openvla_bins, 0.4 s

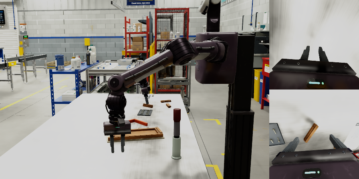R 100 79 2313, 22 89 41, 0 -42 91, 110. L -73 256 1221, 1 98 19, -98 4 -17, 31. Base. Camera 1336, -1 -98 -19

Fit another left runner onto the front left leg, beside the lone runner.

128 136 124 119 50 71 254 128 128 128 128 128 128 72 128 128 128
